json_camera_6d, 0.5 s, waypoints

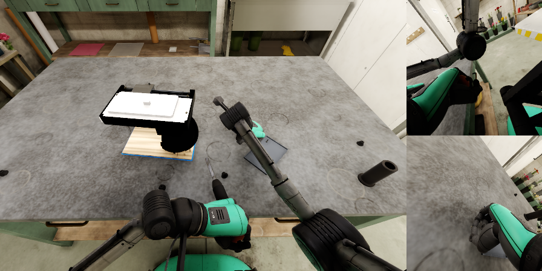R 157 25 656, -4 65 76, 86 -36 36, 0, tips 18 41 106, 20 53 107, 7 45 64, -10 42 57, -21 41 52. L 82 243 402, 31 70 64, -93 35 7, 0, tips 36 -64 103, 20 -36 70, 6 -35 69, -9 -32 64, -22 -32 59. Base. Camera 530, 0 -64 -77
{"right": {"position": [0.157, 0.025, 0.656], "rotation": [-0.513, -0.666, 0.541, 0.857, -0.365, 0.364], "gripper": 0.000, "thumb": [0.018, 0.041, 0.106], "index": [0.020, 0.053, 0.107], "middle": [0.007, 0.045, 0.064], "ring": [-0.010, 0.042, 0.057], "little": [-0.021, 0.041, 0.052]}, "left": {"position": [0.082, 0.243, 0.402], "rotation": [0.177, 0.619, -0.765, -0.935, 0.349, 0.065], "gripper": 0.000, "thumb": [0.036, -0.064, 0.103], "index": [0.020, -0.036, 0.070], "middle": [0.006, -0.035, 0.069], "ring": [-0.009, -0.032, 0.064], "little": [-0.022, -0.032, 0.059]}, "base": [0.000, 0.000, 0.000]}

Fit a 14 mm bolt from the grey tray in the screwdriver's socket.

{"right": {"position": [0.139, 0.032, 0.671], "rotation": [-0.276, -0.736, 0.618, 0.960, -0.185, 0.208], "gripper": 0.000, "thumb": [0.018, 0.043, 0.105], "index": [0.020, 0.050, 0.106], "middle": [0.007, 0.045, 0.064], "ring": [-0.011, 0.042, 0.058], "little": [-0.021, 0.040, 0.053]}, "left": {"position": [0.082, 0.243, 0.401], "rotation": [0.178, 0.624, -0.761, -0.936, 0.347, 0.066], "gripper": 0.000, "thumb": [0.034, -0.065, 0.102], "index": [0.022, -0.045, 0.055], "middle": [0.005, -0.043, 0.058], "ring": [-0.009, -0.045, 0.054], "little": [-0.023, -0.042, 0.048]}, "base": [0.000, 0.000, 0.000]}
